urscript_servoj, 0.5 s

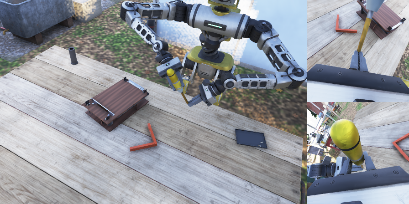R joints 99 47 -108 114 59 -20 71, 503 -31 260, 51 71 -49, 51 -71 -49, 33. L joints 70 46 -88 113 -117 38 12, 462 35 146, 37 -63 -68, -86 -50 0, 2. Torso joints 406. Base. Camera 1273 182 921, -66 -28 -70, -44 90 6
servoj([1.7202, 0.8229, -1.8816, 1.9959, 1.0217, -0.3457, 1.2396]) # right
rq_move(178) # right
servoj([1.2151, 0.8032, -1.5284, 1.9698, -2.0412, 0.6654, 0.2172]) # left
rq_move(251) # left
set_torso([0.406])
set_base([0.000, 0.000, 0.0000])

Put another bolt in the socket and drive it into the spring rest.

servoj([1.7090, 0.8195, -1.8768, 1.9968, 1.0108, -0.3482, 1.2488]) # right
rq_move(200) # right
servoj([1.1951, 0.8130, -1.5266, 1.9723, -2.0601, 0.6353, 0.2134]) # left
rq_move(255) # left
set_base([0.000, 0.000, 0.0001])
